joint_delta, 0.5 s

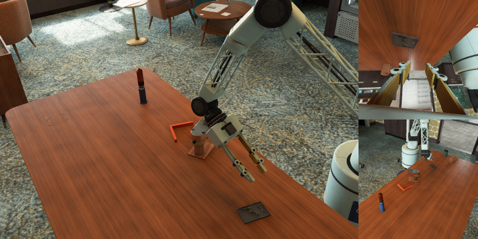R joints 88 40 115 29 75 25, 202 -461 154, 45 67 -59, -76 64 15, 52. Torso joints 21. Base. Camera 1296 -429 1161, -79 -24 -57, -25 97 -6

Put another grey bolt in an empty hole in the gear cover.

R528592559636433425500
